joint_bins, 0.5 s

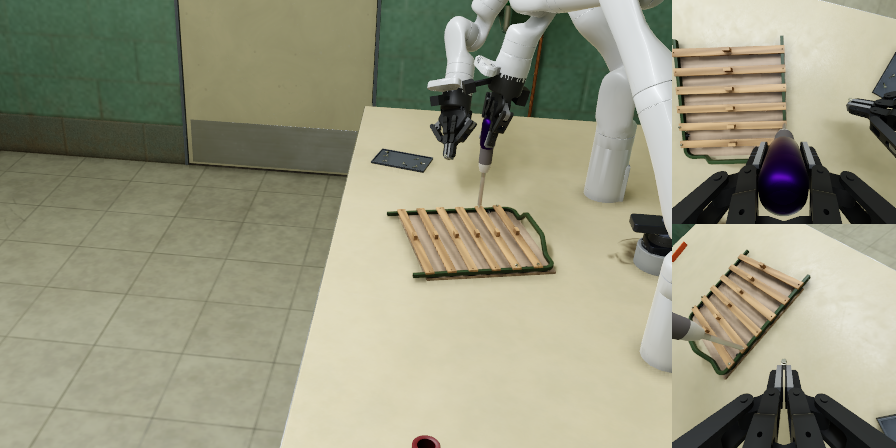R joints -37 40 -20 112 -37 48 103, 454 -296 109, 6 65 -76, 80 -48 -35, 2. L joints 62 41 -2 67 14 70 -81, 376 -170 207, 20 5 -98, 23 -97 0, 36. Camera 543 1535 884, 9 -87 -48, -99 -12 3

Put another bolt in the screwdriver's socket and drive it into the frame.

112 136 104 130 138 127 188 0 128 128 128 128 128 128 128 0
